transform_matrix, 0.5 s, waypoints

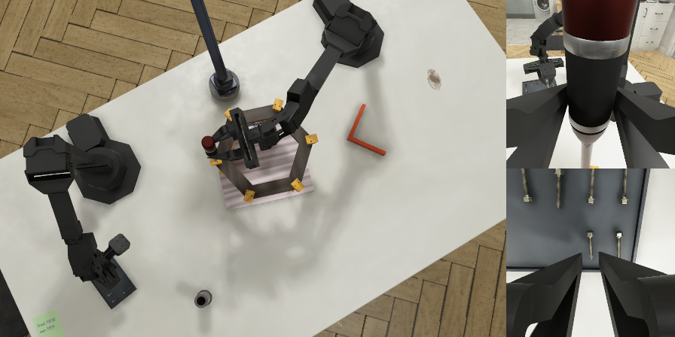R 335 -589 33, -1 0 -100, -97 -24 1, 12. L 253 -157 348, -22 -94 -28, -97 23 0, 30. Camera 515 -192 1414, -16 10 -98, 50 87 0
right matrix: 0.236 -0.972 -0.008 0.335 -0.972 -0.236 0.004 -0.589 -0.005 0.007 -1.000 0.033; gripper: 0.012
left matrix: -0.064 -0.974 -0.216 0.253 -0.271 0.225 -0.936 -0.157 0.960 -0.002 -0.279 0.348; gripper: 0.030

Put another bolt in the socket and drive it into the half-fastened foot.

right matrix: 0.236 -0.972 -0.008 0.335 -0.972 -0.236 0.003 -0.592 -0.005 0.007 -1.000 0.022
left matrix: -0.066 -0.974 -0.217 0.253 -0.272 0.227 -0.935 -0.154 0.960 -0.003 -0.280 0.345; gripper: 0.025
